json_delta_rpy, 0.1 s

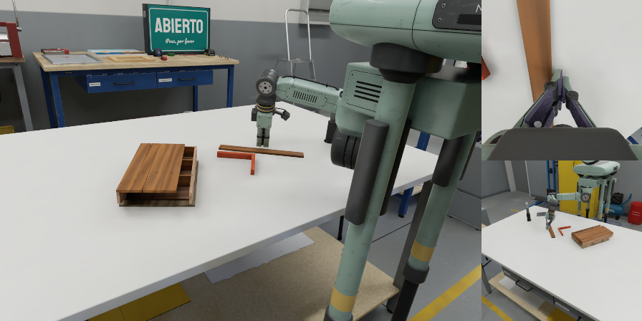R 738 -140 28, 24 -20 -95, 73 -62 31, 0. Base. Camera -174 598 460, 75 -53 -40, -56 -83 5

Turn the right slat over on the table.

{}
